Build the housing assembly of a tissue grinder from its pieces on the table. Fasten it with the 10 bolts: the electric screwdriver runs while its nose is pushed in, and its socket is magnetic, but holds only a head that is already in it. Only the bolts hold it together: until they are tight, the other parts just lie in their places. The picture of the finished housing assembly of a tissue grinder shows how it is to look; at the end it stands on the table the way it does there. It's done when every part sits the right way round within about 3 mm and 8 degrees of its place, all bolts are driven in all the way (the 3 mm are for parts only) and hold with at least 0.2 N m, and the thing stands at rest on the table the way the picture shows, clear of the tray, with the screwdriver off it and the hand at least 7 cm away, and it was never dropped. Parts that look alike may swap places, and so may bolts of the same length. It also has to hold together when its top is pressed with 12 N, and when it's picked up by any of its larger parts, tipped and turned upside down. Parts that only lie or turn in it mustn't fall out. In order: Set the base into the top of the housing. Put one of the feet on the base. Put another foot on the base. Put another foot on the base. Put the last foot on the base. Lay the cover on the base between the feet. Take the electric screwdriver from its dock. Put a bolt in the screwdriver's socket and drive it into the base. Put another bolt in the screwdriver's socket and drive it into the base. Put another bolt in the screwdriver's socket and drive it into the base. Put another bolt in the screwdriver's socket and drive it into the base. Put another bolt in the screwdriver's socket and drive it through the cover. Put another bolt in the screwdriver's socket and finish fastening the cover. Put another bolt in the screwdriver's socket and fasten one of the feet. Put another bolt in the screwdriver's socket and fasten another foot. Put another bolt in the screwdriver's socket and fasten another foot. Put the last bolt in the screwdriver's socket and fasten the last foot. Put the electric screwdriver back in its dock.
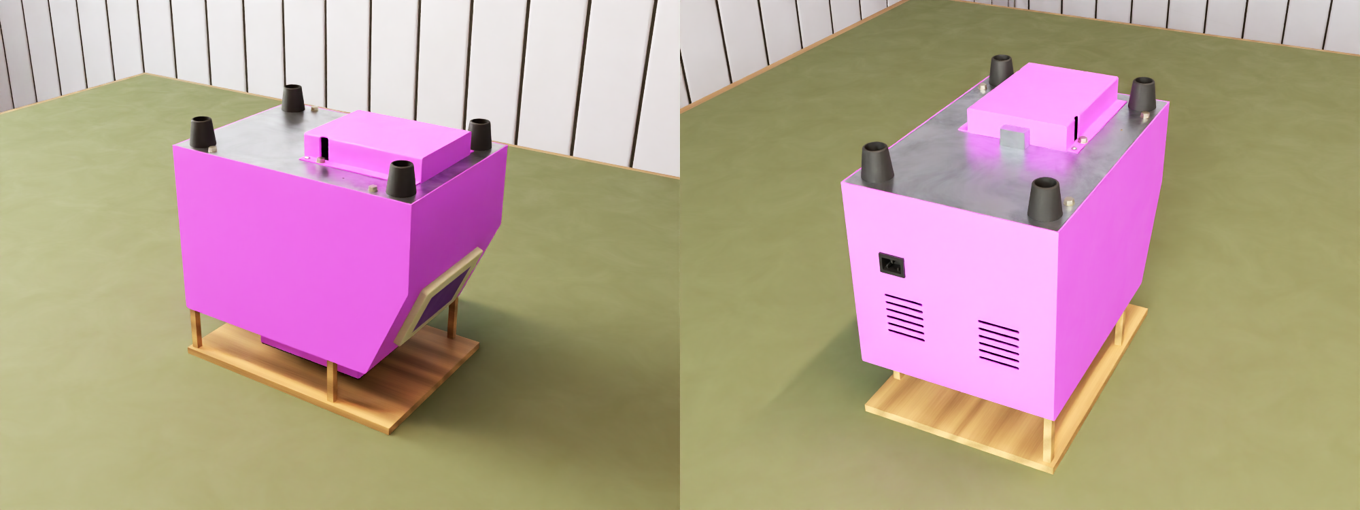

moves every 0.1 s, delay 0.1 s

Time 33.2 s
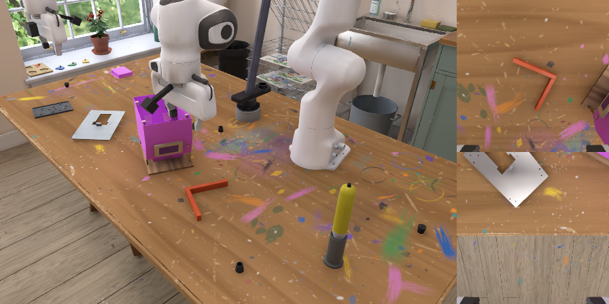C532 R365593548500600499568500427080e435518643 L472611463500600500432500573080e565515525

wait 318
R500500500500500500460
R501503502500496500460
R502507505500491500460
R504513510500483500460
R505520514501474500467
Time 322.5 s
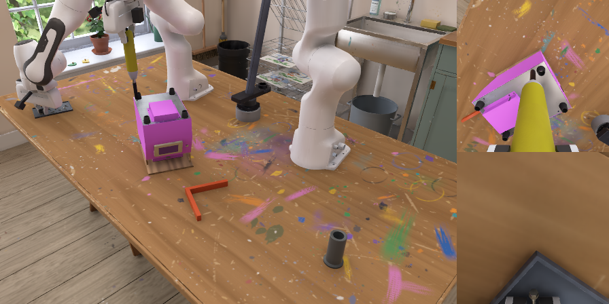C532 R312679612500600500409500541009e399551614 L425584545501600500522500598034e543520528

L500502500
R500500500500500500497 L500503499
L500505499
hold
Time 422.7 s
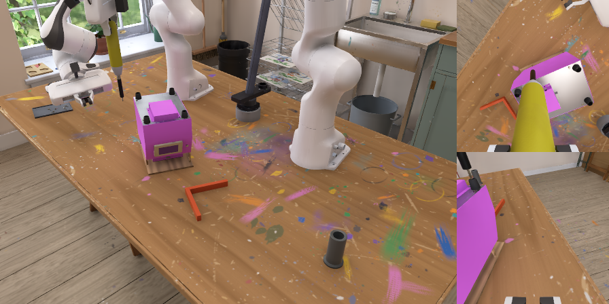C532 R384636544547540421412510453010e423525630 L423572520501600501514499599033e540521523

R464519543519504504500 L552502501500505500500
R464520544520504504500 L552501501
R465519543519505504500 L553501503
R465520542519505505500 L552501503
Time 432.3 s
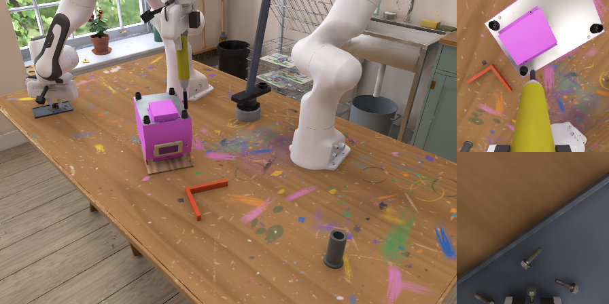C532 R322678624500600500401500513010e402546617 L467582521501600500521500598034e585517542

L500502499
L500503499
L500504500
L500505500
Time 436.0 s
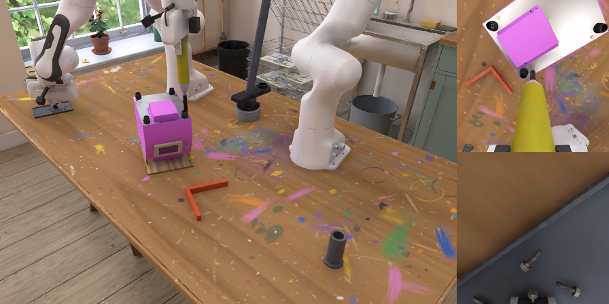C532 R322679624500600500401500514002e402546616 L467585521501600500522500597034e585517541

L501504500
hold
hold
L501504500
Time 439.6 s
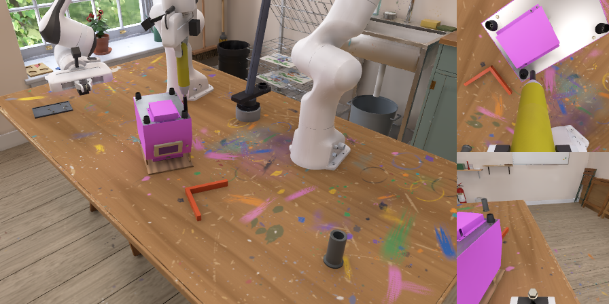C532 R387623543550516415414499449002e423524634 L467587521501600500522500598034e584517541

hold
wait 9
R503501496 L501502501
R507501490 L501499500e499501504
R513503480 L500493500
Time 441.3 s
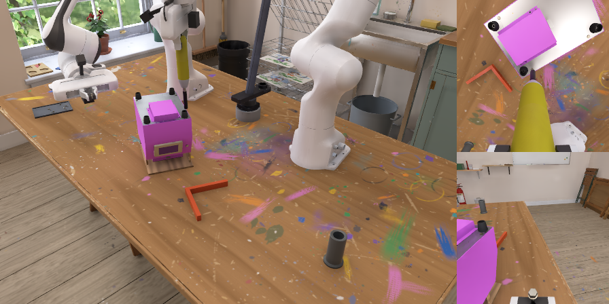C532 R396625529550516415414500449002e424526629 L467581521501600501522499597034e584517542

R515505477 L477487498
R507503488 L464491498
R503502496 L454491499
L448491500
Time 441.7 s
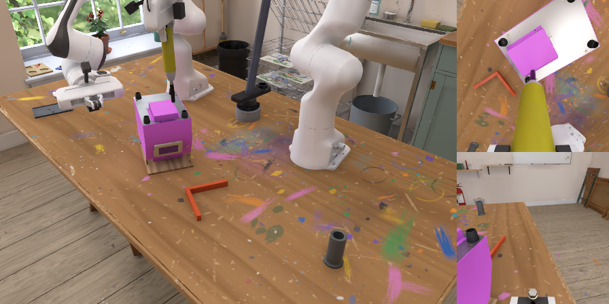C532 R401627520550516415414500449002e426528623 L455575520502600501522499598034e576516539

L446491499
L445492498500501501500
R500500500 L445493498500503501500
L447492498500511501500
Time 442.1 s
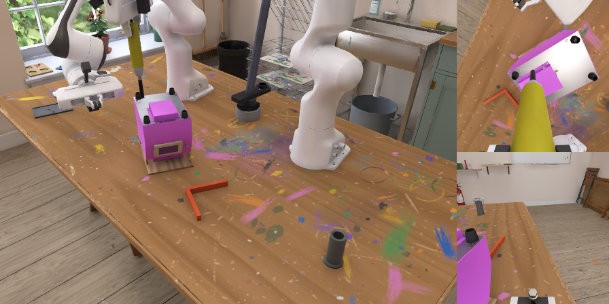C532 R401627520550516415414500449002e426528623 L432572520502600500523499597034e554517529

L450492498500520501500
L453492498501528501500
L456494498501535500500
L463498499500539501500
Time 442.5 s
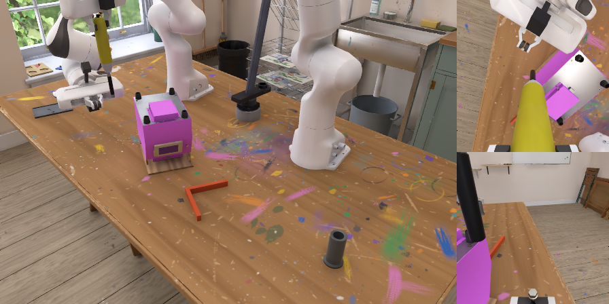C532 R401627520550516415414500449002e426528623 L411569520502600501555499584033e532525520

L472503501500540501500
L483504502500533501500
L493506501500524501500
L498502500500514501500
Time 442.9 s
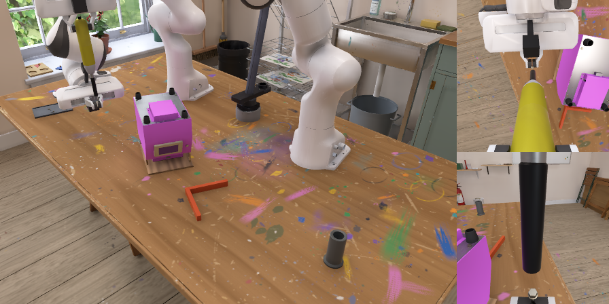C532 R401627520550516415414500449002e426528623 L401570520502600500590499543033e518535517

hold
hold
hold
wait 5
L500499500
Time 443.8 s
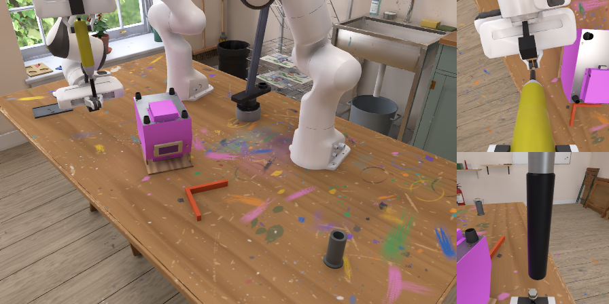C532 R401627520550516415414500449002e426528623 L400571520501600500593499536033e518535517

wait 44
R500499500
R500498500
R499496499
R499494499
R498492499
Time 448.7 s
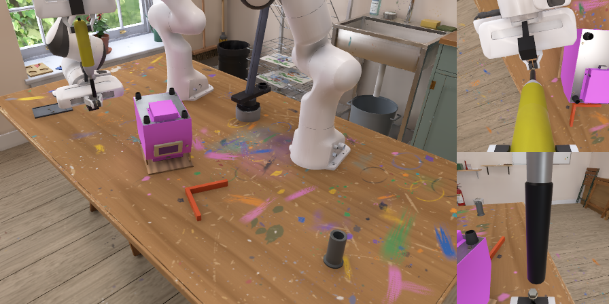C532 R401626520550516415414500449002e426528623 L400571520501600500593499536033e518535517

R499493499
R499495499
R500497499
R500497499
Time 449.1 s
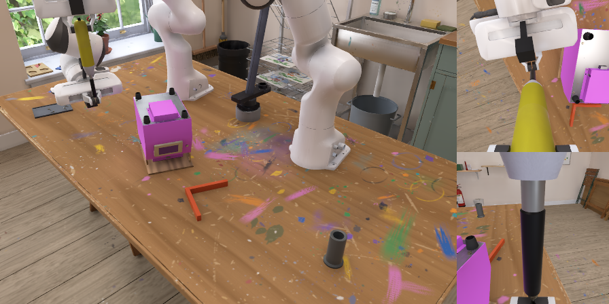C532 R401623520550516415414500449002e426527625 L400571520501600500593499536033e518535517

R500496500
R500496500
R500497500 L501500500499498500500
R501498500 L501501500499494500500
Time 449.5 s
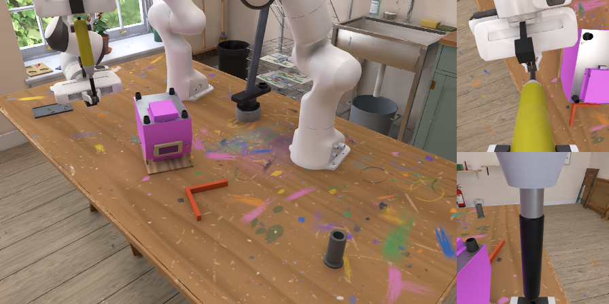C532 R401622520550516415414500449002e427526625 L400570520501600500593499536033e518535517

L501501500500487500500
R500497500 L501501499500479500500
L501501500500471500500
L501500500500466500500
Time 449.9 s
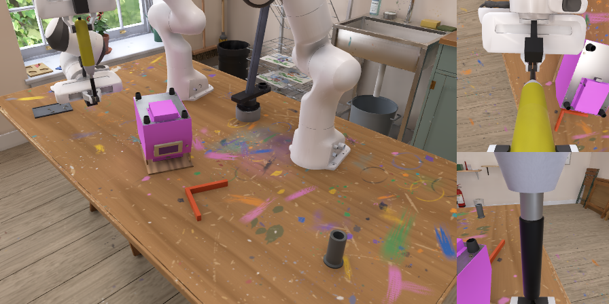C532 R401622520550516415414500449002e427526625 L401570520501600500581499558034e519534518

L501502500500463500500
L501502500500463500500
L501502500500463499500
R500499501 L501501500500463499500
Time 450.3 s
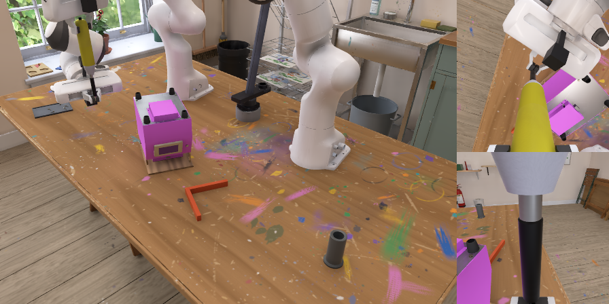C532 R401622519550516415414500449002e427526626 L401571520500600501538499593034e520533519

L501501500500462499500
R500499500 L502501500500462499500
L501501500500463499500
R500498499 L501501501500463499500
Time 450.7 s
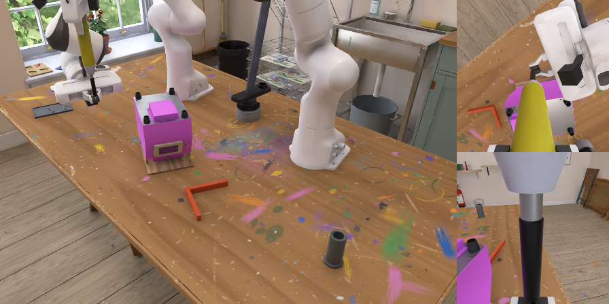C532 R401622520550516415414500449002e427526626 L401571520499600501481499598034e520533520

L501502501501463498500
L501501501501463498500
R500499499 L501502501501465498500
L501501501501468499500
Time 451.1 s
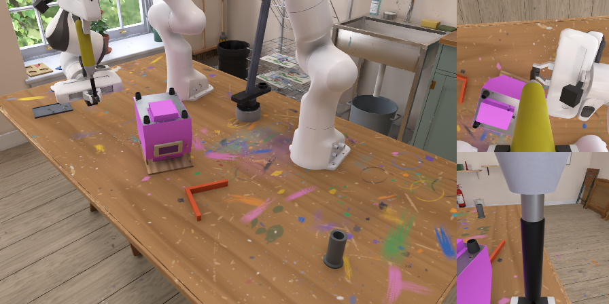C532 R401621519550516415414500449002e427526626 L401571519499600500431499572034e521533521

L501501502501476499500
R500499499 L500501502502485499500
L501500502502496499500
L501500501502505499500
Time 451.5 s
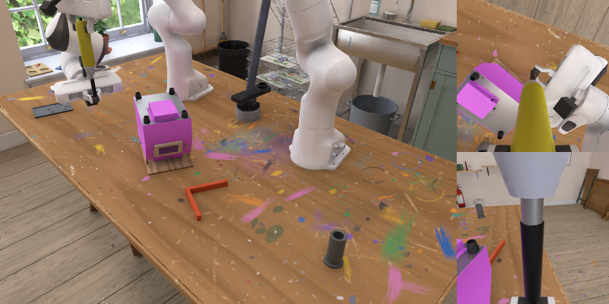C532 R401621519550516415414500449002e427526625 L401571520499600499412500547033e521532522

L501500501502513499500
L500500501502518498500
L500500501502518498500
L500501502502515499500
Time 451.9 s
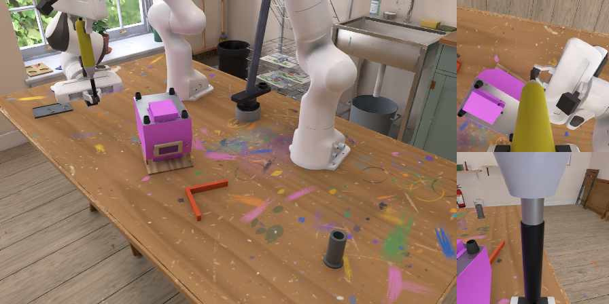C532 R401621519550516415414500449002e427526625 L401571519500600500422500563033e521533522

L501500502502510499500
L501500502502506499500
hold
L500500501502502499500
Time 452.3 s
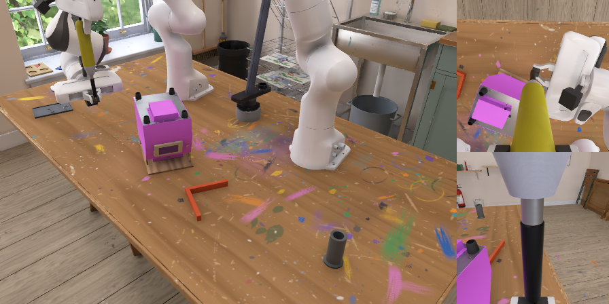C532 R401621519550516415414499449002e427526625 L401571520499600499431500572033e520533522

hold
R500500500
hold
hold
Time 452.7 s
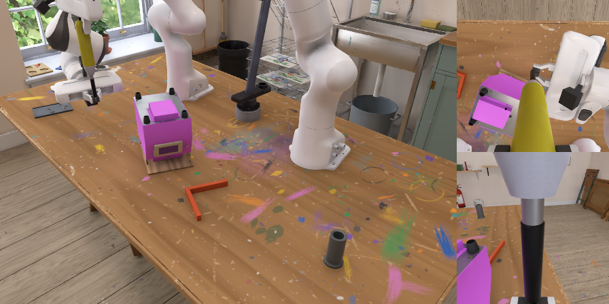C532 R401621519550516415414500449002e427526625 L401571520500600500431500573033e520533522

R500500499500500500510 L501500501
hold
hold
hold
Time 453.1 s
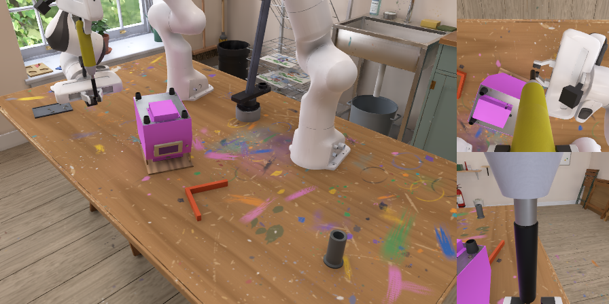C532 R401622519550516415414499449012e427526625 L401571520500600500431500573033e520533522

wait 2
R500500500
R500503500
R500506500
R501509500
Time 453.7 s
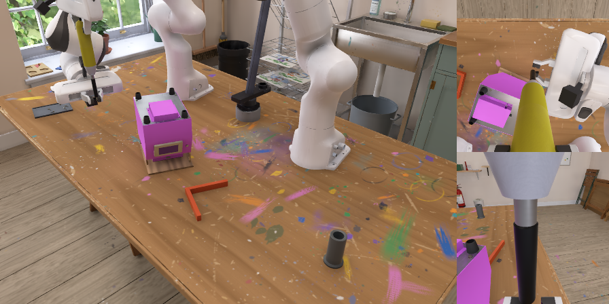C532 R401622519550516415414499449012e427526625 L401571520500600501432500573033e520533522

R501510500
R500507501
hold
hold
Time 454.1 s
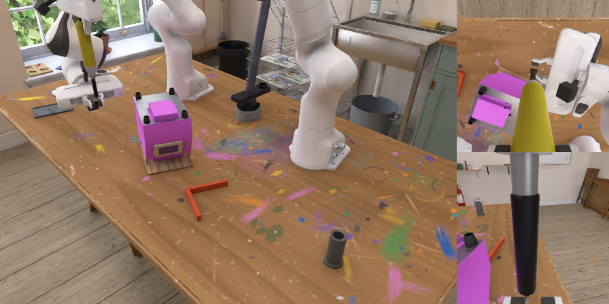C532 R401625519550516415414500449012e426528623 L401571520500600501432499573033e520533521

hold
hold
hold
hold
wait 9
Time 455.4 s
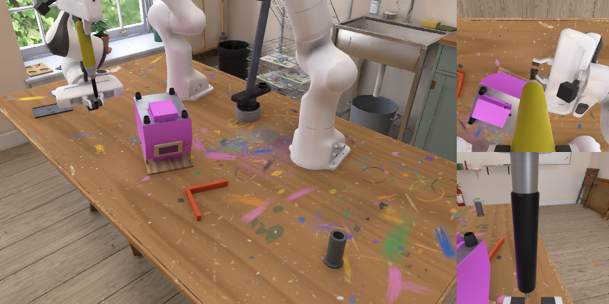C532 R401625519550516415414500449012e426528623 L401571520500600501432499573033e520533521

hold
hold
hold
hold
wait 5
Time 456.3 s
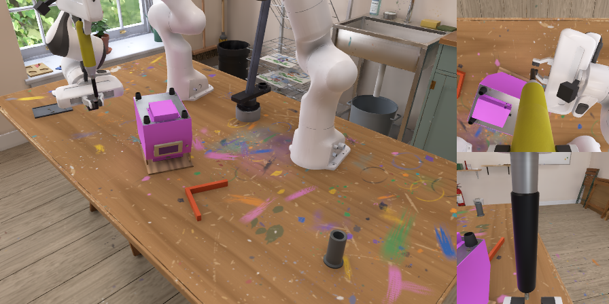C532 R401625519550516415414500449012e426528623 L401571520500600501432499573033e520533521

hold
hold
hold
hold
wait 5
